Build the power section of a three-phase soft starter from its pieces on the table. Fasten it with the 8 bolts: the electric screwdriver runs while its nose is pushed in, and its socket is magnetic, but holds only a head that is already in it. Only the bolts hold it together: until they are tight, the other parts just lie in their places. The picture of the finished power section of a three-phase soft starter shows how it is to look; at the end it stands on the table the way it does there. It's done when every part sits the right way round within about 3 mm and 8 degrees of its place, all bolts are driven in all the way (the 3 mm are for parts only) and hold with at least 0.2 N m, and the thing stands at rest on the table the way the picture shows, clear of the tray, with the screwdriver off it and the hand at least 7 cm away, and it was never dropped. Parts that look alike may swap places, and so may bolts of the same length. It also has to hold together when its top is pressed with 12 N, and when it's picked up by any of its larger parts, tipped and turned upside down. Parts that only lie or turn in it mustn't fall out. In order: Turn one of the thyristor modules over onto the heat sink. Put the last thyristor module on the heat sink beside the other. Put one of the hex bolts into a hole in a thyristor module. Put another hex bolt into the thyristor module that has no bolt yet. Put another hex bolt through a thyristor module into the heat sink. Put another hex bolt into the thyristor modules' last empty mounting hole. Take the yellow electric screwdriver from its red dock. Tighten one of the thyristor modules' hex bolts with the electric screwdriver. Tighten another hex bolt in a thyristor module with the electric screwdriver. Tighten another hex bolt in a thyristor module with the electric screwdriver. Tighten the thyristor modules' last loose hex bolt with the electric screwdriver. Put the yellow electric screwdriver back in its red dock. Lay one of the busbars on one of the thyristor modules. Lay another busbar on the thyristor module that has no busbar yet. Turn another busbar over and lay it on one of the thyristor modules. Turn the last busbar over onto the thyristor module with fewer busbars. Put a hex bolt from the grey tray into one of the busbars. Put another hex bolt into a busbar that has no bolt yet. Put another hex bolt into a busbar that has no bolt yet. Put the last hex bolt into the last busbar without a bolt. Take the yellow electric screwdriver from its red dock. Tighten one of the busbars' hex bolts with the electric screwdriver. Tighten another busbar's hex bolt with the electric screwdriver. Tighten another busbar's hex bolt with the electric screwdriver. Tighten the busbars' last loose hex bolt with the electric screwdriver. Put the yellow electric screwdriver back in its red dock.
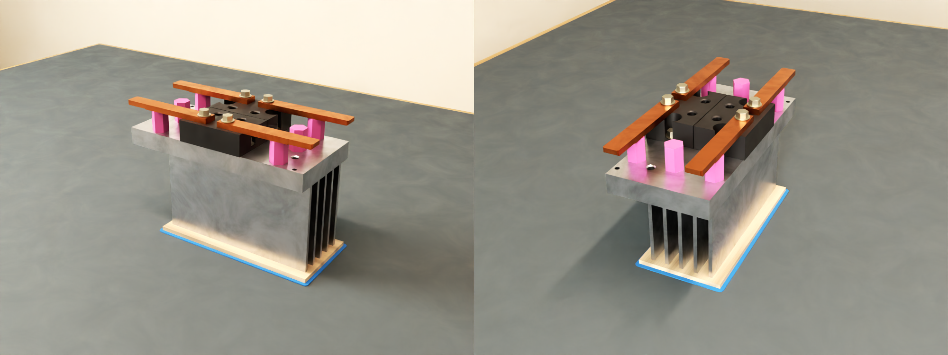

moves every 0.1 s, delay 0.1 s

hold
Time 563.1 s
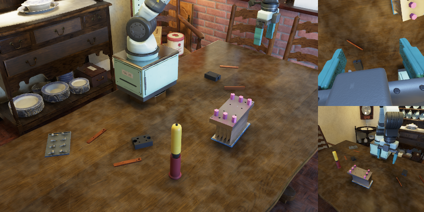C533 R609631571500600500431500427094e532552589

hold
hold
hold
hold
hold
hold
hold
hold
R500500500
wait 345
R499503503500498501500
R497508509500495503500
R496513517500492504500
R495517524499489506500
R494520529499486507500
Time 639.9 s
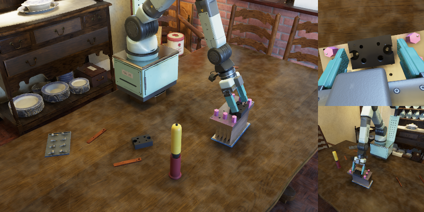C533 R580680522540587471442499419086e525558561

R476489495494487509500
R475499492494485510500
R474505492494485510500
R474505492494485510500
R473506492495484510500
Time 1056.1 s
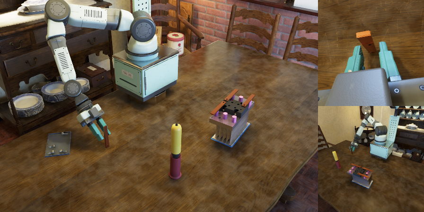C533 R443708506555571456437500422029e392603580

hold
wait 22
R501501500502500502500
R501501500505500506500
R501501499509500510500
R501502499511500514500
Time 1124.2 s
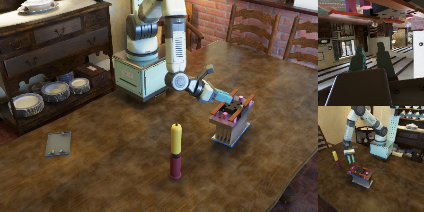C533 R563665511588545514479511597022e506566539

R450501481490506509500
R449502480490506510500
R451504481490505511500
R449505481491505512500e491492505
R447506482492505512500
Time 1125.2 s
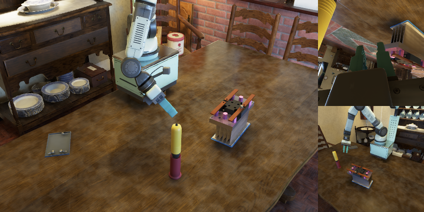C533 R509670492564575480487535593022e492558542

R446511490498503512500
R445510492499503513504
R444509495499503513500
R446508498500502512500
R446509499501502512500e495508491
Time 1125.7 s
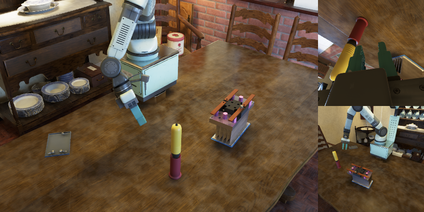C533 R480676487544586474484536592026e486560539

R447510501502502512500
R447512503503502511500
R446513504504502511500
R446514506505502510500
R448514507505501509500
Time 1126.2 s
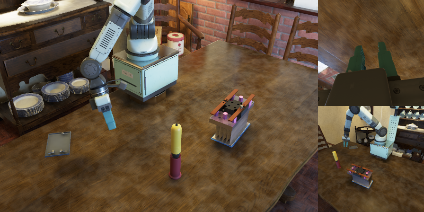C533 R451682487524594476481528594026e482566533

R448515507505501508500
R448516507506501508500
R449517506506501507500
R450518507506501507500e482529484
R450519508506501506500
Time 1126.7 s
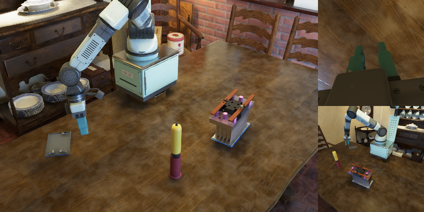C533 R424690491510598486479516596026e472577525

R451520507506500505500
R451522507507500504500
R458525506506500504500
R465532506504501503500
R478533504502501502500
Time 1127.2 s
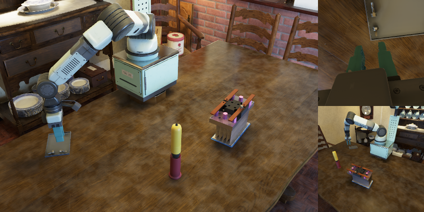C533 R399701495502600498479502598026e460594519

R489530502
R497520500e497517497
R500509500
R500502500
hold
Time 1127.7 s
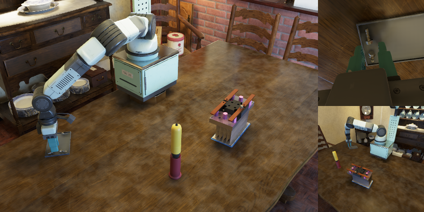C533 R393713496500600500480500598026e454605517

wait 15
R500500500500500500494
R500504499
R500509499500499500500
R500511499
R500511499500499500500
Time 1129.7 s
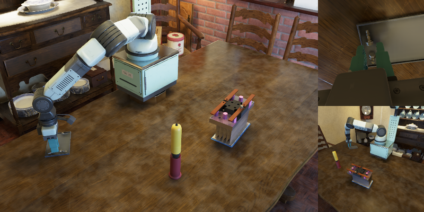C533 R393715496500600500479500598020e454606517

R500507500
R500503500
hold
R500500500500500500480
hold
hold
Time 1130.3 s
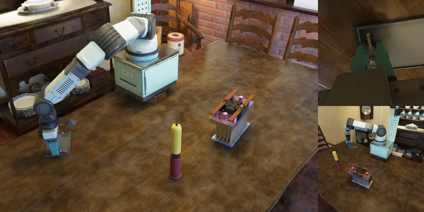C533 R393718495500600500478500598020e453609517

hold
hold
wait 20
R500498500
R500490500
R502481499
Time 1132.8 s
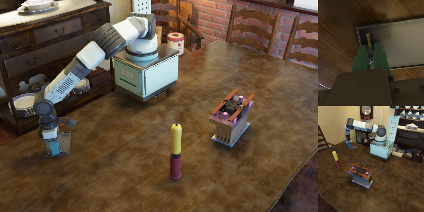C533 R393718495500600500478500598013e453608517

R512473493498500499500
R524470486496500498500
R537475480493501497500
R544483478492501497500
R549487477491501496500e525476504
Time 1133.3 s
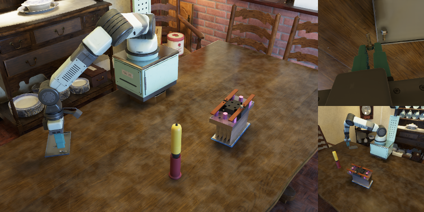C533 R404705489503600492479508597013e460596518

R552488478491500495500
R551489480491500493500
R552490481491500493500
R554489484492501492500e517481508
R555489488493500491500
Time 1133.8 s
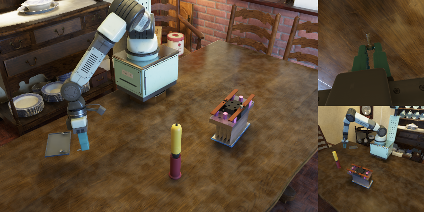C533 R431699478513596476482526595013e470584522

R555488491494500490500
R555487494494500490500
R555487496495500490500
R556486497495499489500
R554486499496499488500
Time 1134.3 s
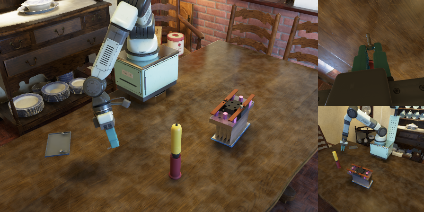C533 R460692475529590466488538592013e478574527

R556485501497499487500
R556486504498499487500
R556487507498498487500e512492507
R556487511499498486500
R555486513501498486500
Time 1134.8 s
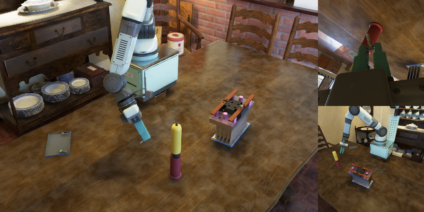C533 R490685477549579463495545589013e483568531

R554486515502497486500
R554486518502497485500
R551486521503497485500
R550485522504496485500
R549484524505495485500
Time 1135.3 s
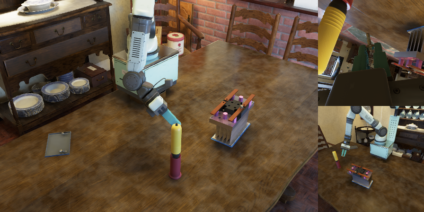C533 R518678486570564469503541591013e487565535

R548484527506495485500
R546485531508495485500
R544487532509494486500
R544487535510493486500
R543487536510493486500
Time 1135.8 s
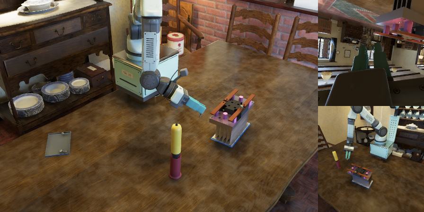C533 R543670501587547484503528596013e491564536

R539485538511493487500
R536484539512492487500
R533485542513491488500
R528489539512491489500
R519504529509494492500
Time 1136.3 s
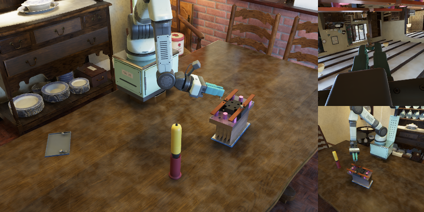C533 R562662522596527505493507600013e495566535

R510520519506496495500
R505526509
R502524502
R501515499500500500500
hold
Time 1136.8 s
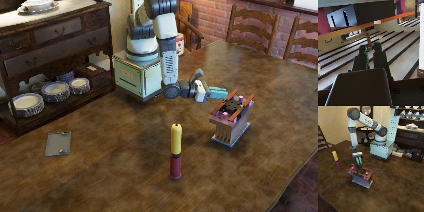C533 R566671529597520511488500599013e499578527

hold
R499500500
hold
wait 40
R500502500
R500503500
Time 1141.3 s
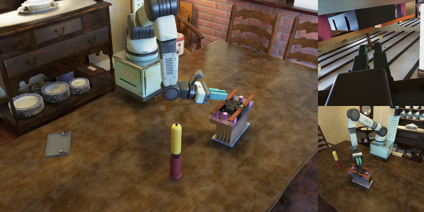C533 R566672529597520511488500599013e499579527

R500504500
R500504500
R500504500
R500500500
hold
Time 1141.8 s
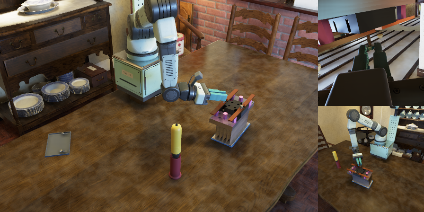C533 R566673529598519511488500599013e499581526

hold
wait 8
R501501499
R502501500
R501501501500500501500
hold
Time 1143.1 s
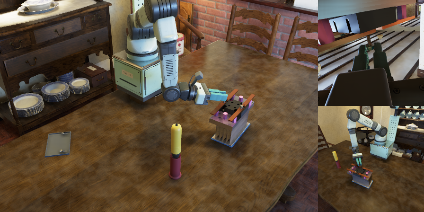C533 R567673529597520511488500599013e500580526

R499500502
R498500501
R498501500
hold
R499500499
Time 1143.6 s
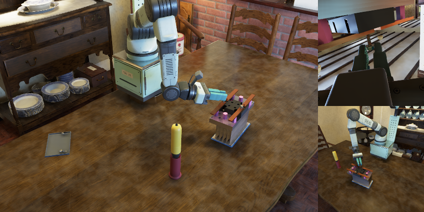C533 R566673529597521511488500599013e500580526

R500500498
hold
R501500499
R501500499
R501500500
hold
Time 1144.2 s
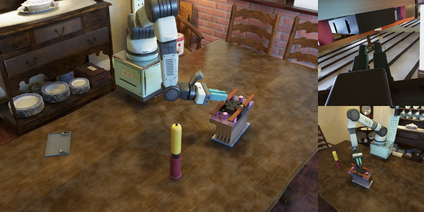C533 R566673529597521511488500599013e500580526

R500500500
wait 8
R500501500
R500502500
R500503500
R500503500
R500503500
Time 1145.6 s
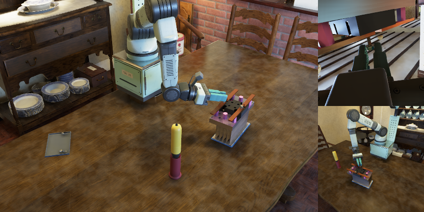C533 R566674529597521511488500599013e500581526

R500503500
R500503500
R500503500
R500503500
R500503500
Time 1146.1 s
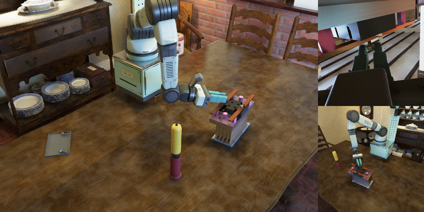C533 R566676529597521511488500599013e500582525

R500502500
R500502500
hold
hold
hold
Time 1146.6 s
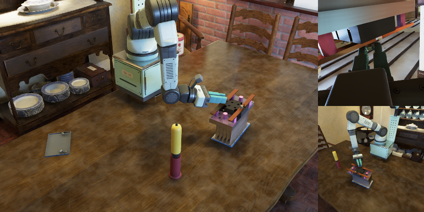C533 R566677529597521512488500599013e500583525

hold
hold
hold
hold
R501501499500500500514
R501501499500500500506
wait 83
R498495500
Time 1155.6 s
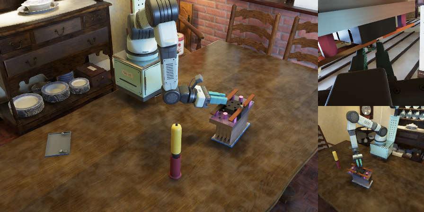C533 R567677529597521512488500599019e500584524

R495487499
R488485492502503502500
R478488481505508506500
R471496472507511508500
R469503469508513509500
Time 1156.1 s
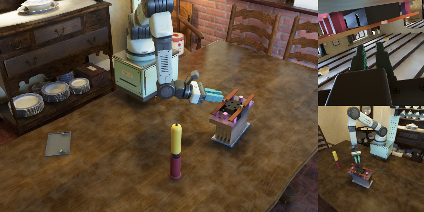C533 R560671524597525505496495600019e496577527

R468507469509514509500
R466507470510515509500
R466508471510515508500
R465508472510515508500
R465508475510515507500
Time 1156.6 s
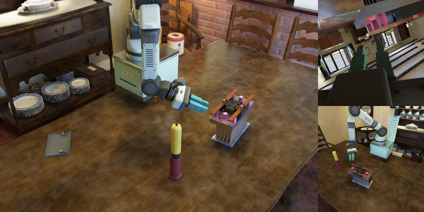C533 R542675508590541487523479595019e489571530

R465508478510514507500
R463509479510515507500
R463509480510515506500
R462508482510515506500
R462507484510515506500
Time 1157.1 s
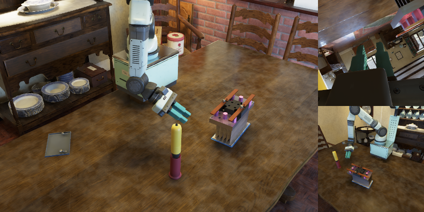C533 R523679496579555473550467580019e483568531

R462507485510516505500
R459507486510517505500
R459507489509516505507
R459507491510516504500
R459507492510516504500
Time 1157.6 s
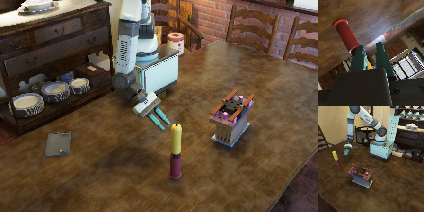C533 R502683489565567463573460555026e477566533

R459507493510516504500
R458508494509516504500
R458508496509517503500
R458507498509517503500
R458506499510517503500
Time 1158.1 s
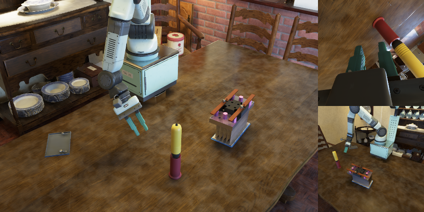C533 R480687486548577459587458523026e472566533

R459506500509516502500
R458506502509517502500
R459506503509517502500
R461506504509517502500
R460507507509517502500
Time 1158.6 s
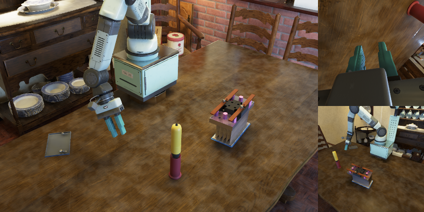C533 R458690487533586460591460489026e467567534

R461507508509517502500
R461507509509517502500
R461506511509517501500
R463505513508517501500
R462506514508517501500
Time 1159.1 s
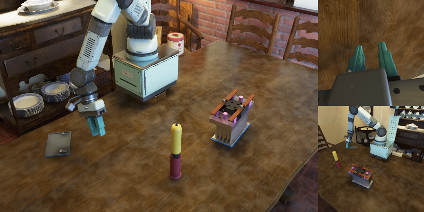C533 R438694492520592467583466455026e463569532

R463506514508517501500
R464506516508517501500
R464506518508517501500
R464506520508517501500
R463506522509518501500
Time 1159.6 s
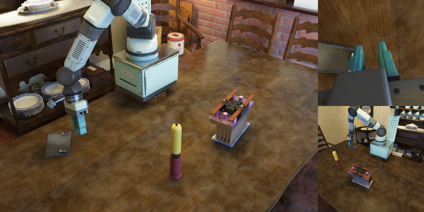C533 R418697501509597476565476428026e459574530

R466506523508518501500
R467506524508518501500
R469506525508517501500
R471507525508517501500
R472507526508518501500
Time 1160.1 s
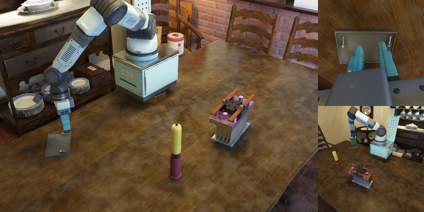C533 R401700513502599489538489408026e455581526

R473513526508517500500
R476522523506514500500
R484526516504509500500
R493525507
R498518501
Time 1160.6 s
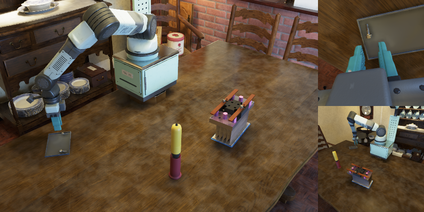C533 R390709524501600500515499401026e448593523

R500509500500500501500
R500502499
hold
hold
hold
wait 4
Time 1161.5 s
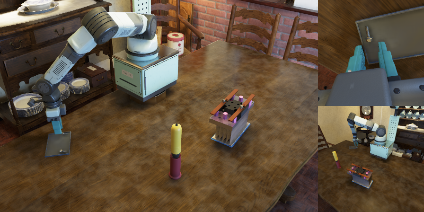C533 R389713524500600500515500401026e447596522

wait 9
R500502500500500500494
R500506501
R499511501
R499513500
R500511499
hold
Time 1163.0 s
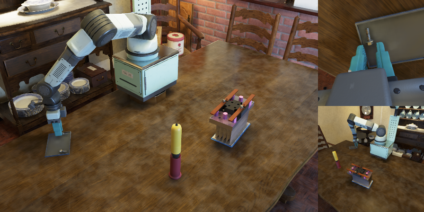C533 R389717524500600500515500401020e445599522

hold
R500500500500500500480
hold
hold
hold
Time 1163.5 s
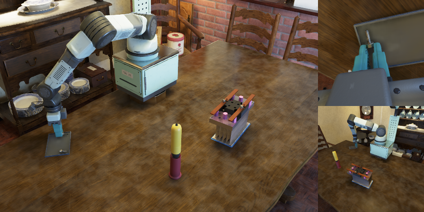C533 R389718524500600500515500401010e445600522

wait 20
R500497500
R500488501
R503480500501498499500
R511477499503492498500
R518478497504486498500
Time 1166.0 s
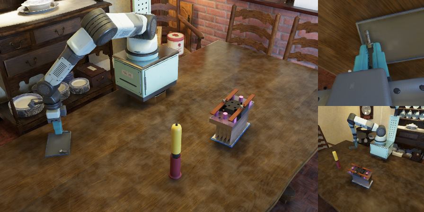C533 R390714524501600500516500401010e446597522

R522484497505482498500
R523491499506482497500
R523496499506482497500
R521498499506482497500
R522498500506481497500
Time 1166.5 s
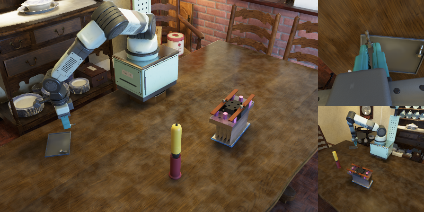C533 R400707523503599510544507411010e457591521

R522498501506481496500
R521498501506482496500
R520498501506482497500
R519497501506481497500
R517496502506482497500
